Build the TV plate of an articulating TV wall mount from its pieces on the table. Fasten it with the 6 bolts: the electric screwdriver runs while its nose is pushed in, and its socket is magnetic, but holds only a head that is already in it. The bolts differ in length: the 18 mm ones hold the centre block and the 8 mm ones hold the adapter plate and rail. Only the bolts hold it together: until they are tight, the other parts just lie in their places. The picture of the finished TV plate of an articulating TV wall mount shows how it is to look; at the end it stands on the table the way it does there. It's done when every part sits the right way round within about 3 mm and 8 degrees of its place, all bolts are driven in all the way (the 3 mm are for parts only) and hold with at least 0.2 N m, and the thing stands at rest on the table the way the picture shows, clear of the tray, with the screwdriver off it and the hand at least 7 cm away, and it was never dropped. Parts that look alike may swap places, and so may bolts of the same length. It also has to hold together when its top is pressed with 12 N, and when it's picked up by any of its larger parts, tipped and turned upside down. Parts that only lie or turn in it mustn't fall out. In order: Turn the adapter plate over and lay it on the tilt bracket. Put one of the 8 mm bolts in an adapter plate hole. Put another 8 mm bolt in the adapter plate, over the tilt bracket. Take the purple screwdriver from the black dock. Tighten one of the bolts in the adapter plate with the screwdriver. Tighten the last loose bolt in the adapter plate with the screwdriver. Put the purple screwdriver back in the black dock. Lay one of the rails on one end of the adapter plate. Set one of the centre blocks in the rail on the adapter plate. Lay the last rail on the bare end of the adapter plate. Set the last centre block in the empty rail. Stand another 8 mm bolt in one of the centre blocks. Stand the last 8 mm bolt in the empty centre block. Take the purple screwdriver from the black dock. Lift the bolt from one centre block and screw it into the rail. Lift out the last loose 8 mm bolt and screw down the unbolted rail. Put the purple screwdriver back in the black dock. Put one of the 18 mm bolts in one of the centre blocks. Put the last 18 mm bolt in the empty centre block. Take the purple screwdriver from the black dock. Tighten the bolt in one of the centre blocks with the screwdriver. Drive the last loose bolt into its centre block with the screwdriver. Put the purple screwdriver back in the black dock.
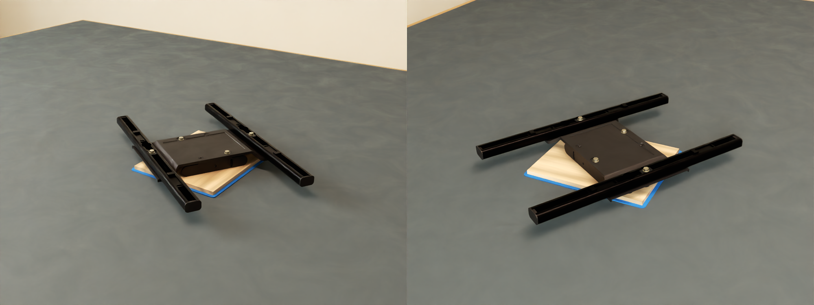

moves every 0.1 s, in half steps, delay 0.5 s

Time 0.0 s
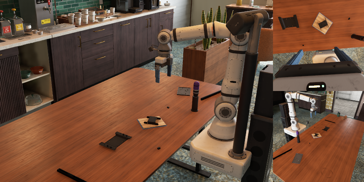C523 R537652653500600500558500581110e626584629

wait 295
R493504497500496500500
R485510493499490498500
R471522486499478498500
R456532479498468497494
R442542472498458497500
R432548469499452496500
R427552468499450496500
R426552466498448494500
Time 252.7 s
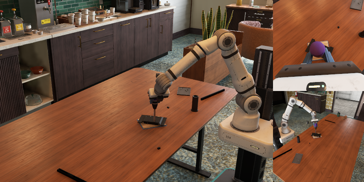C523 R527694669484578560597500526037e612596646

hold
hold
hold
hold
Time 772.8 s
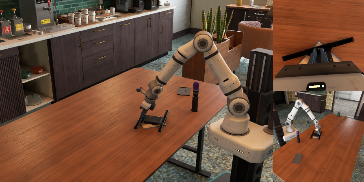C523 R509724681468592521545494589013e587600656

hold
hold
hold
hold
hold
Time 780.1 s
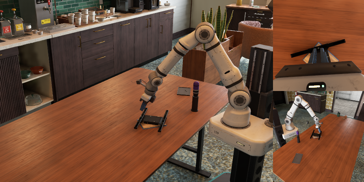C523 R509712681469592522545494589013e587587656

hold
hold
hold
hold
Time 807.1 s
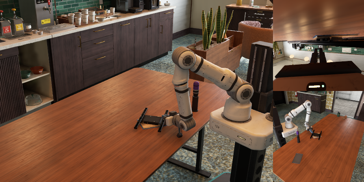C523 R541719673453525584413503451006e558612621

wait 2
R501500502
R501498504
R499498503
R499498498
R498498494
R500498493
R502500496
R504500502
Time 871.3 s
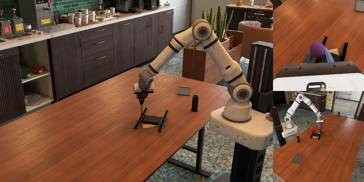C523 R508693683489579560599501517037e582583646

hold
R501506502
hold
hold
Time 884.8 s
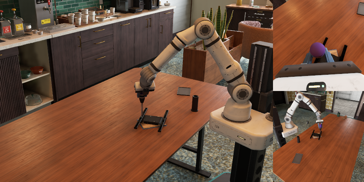C523 R508690683486580559597500524037e585581646

R589492477500506500500
R582498477
R571502480499504498500
R550506485502504499500
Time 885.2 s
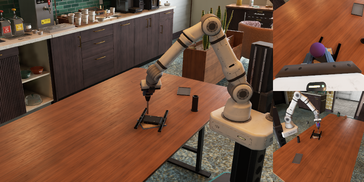C523 R519686680487580559598500522037e593576645

R531508493
R514510495
R506510498
R502506499
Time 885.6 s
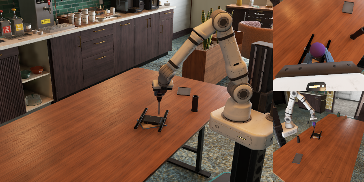C523 R537685675489580559598500519037e607570643

R500502500
hold
hold
hold
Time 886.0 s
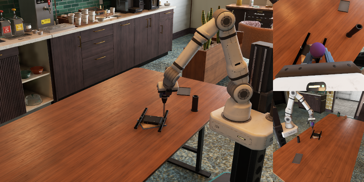C523 R541687674490579560599500517037e607570642

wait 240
R500500500
R500502500
R502504499
R503506498
R503508498
R502510499
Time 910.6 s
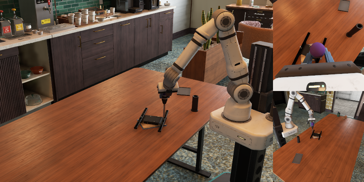C523 R541688674490579560599500517037e607570642

R500508500
R500506500
R500504500
R502504499
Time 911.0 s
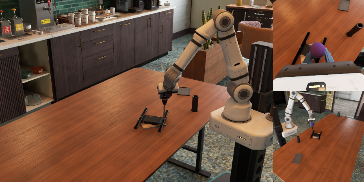C523 R541689674490579560599500517037e606570642

R502506499497500499500
hold
R500504500
hold
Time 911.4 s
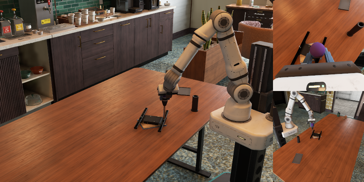C523 R541691674490579560599500517037e605571642

hold
hold
hold
hold
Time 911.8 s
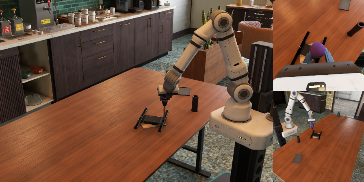C523 R542691674490579561598500517037e604571642

hold
hold
hold
R501504497
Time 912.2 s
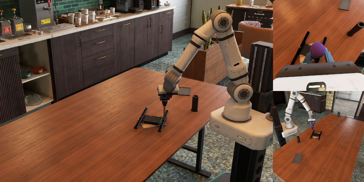C523 R541691674490579560599500517037e604571642

hold
hold
hold
hold
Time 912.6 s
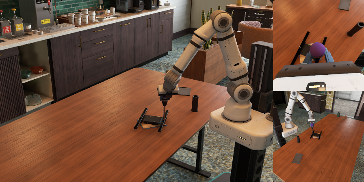C523 R541691674490579560599500517037e604571642

hold
hold
hold
hold
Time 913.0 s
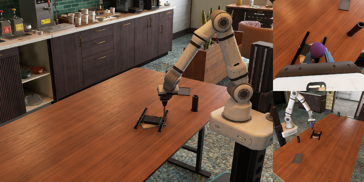C523 R541691674490579561599499517037e604571642

hold
hold
hold
hold
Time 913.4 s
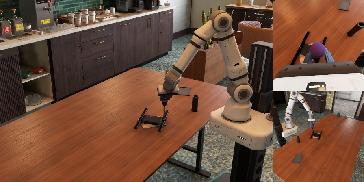C523 R541691674490579561599500517037e604571642

hold
hold
hold
hold
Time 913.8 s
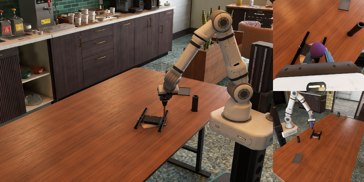C523 R541691674490579561599500517037e604571642

hold
hold
R501504497
hold
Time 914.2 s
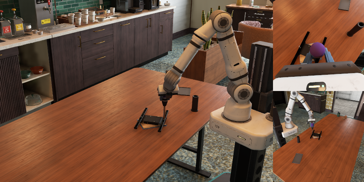C523 R541691674490579561599500517037e604571642

hold
hold
hold
hold
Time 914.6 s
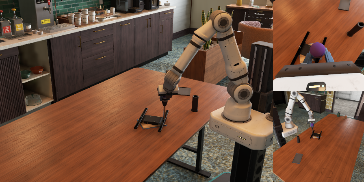C523 R541691674490579561599500517037e604571642

hold
hold
hold
hold
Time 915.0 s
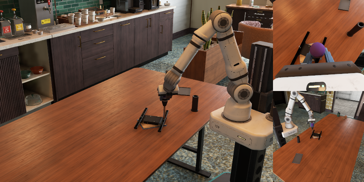C523 R541691674490579561599499517037e604571642

hold
hold
hold
hold
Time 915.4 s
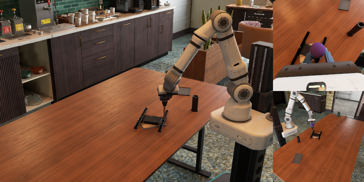C523 R541691674490579561599500517037e604571642

R499504498
hold
hold
R501504497
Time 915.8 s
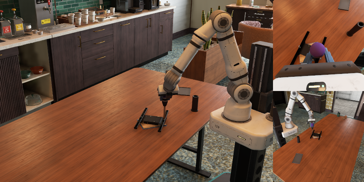C523 R542691673490579561599499517037e604571642

hold
hold
hold
R498502501
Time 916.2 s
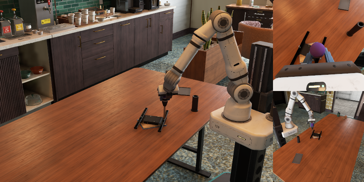C523 R542691673490579561599499517037e604571642

hold
R498504501
hold
hold
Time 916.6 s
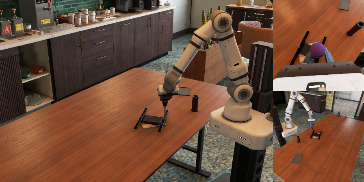C523 R542691673490579560599499517037e604571642

hold
R500502500
hold
hold
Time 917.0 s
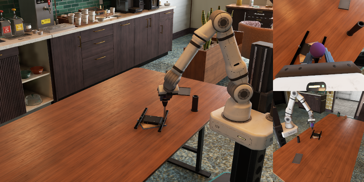C523 R542692673490580560599499517037e604571642

hold
hold
hold
hold
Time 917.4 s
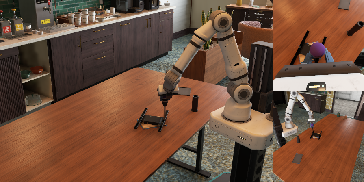C523 R542691673490579560599499517037e604571642

R497504499
hold
hold
R497504499
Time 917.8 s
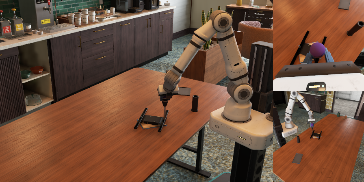C523 R542691673490579560599499517037e604571642

hold
hold
R497504499
hold
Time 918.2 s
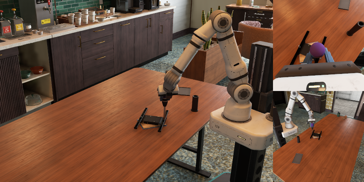C523 R542692673491579560599499517037e604571642

hold
hold
hold
R502506499
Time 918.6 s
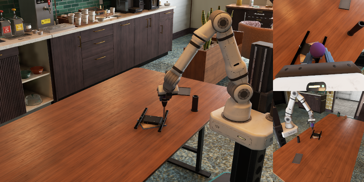C523 R541692673490579560598500517037e603571642

hold
hold
hold
hold
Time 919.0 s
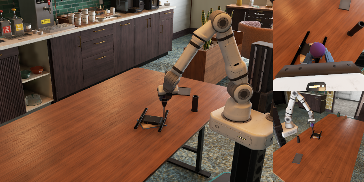C523 R541692673490579561598500517037e603571642

hold
hold
hold
R500506500
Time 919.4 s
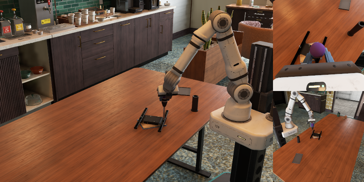C523 R541692673490579561599500517037e603571642

hold
hold
hold
hold
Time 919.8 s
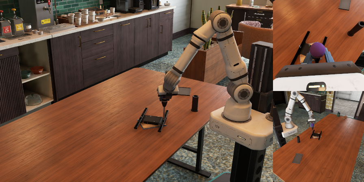C523 R541692673490579561598500517037e603571642

hold
R501506497
hold
hold
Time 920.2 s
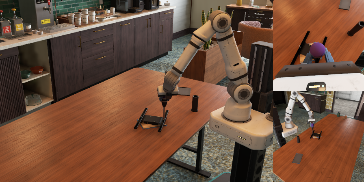C523 R541692673490579561598500517037e603571642

hold
hold
hold
hold
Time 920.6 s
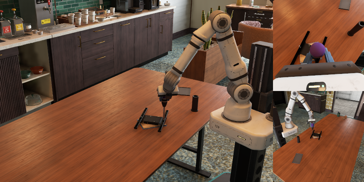C523 R541692673490579561599499517037e603572642

hold
hold
hold
hold
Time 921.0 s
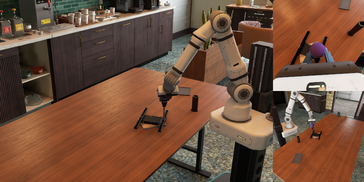C523 R541692673490579561599499517037e603572642

hold
hold
hold
hold
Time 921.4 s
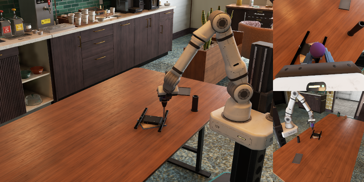C523 R541692673490579561599499517037e602572642

hold
hold
hold
hold
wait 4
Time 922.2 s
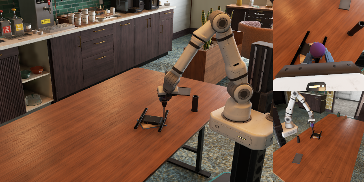C523 R541692673490579561599499517037e602572642

hold
hold
hold
hold
hold
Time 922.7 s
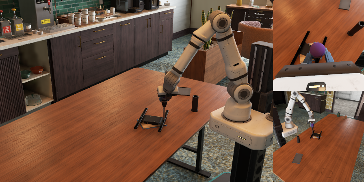C523 R541692673490579561599499517037e602572642

hold
hold
hold
hold
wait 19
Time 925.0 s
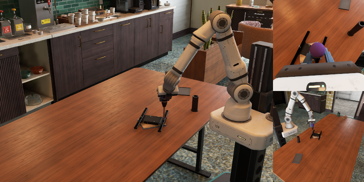C523 R541692673490579561599499517037e602572642

hold
hold
hold
hold
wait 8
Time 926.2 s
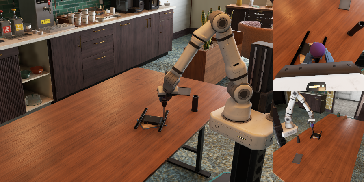C523 R541692673490579561599499517037e602572642

hold
hold
hold
hold
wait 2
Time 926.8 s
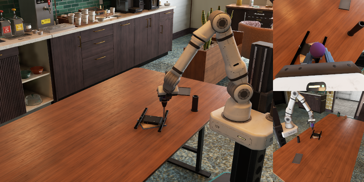C523 R541692673490579561599499517037e602572642

hold
hold
hold
hold
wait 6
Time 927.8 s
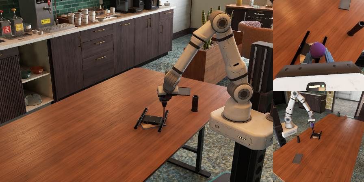C523 R541692673490579561599499517037e602572642

hold
hold
hold
hold
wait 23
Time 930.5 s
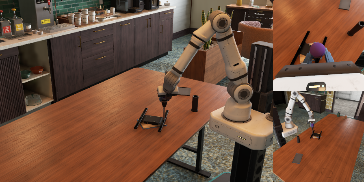C523 R541692673490579561599499517037e602572642

hold
hold
hold
hold
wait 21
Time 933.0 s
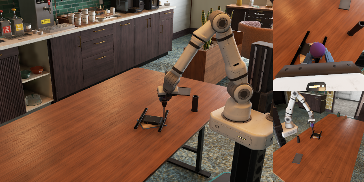C523 R541692673490579561599499517037e602572642

hold
hold
hold
hold
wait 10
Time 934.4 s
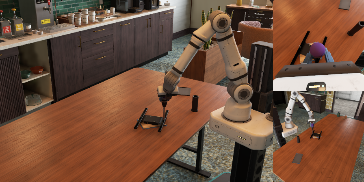C523 R541692673490579561599499517037e602572642

hold
hold
hold
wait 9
R502506499
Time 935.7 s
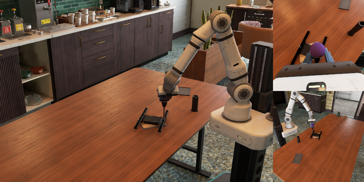C523 R541692673490579561599499517037e602572642

hold
hold
hold
hold
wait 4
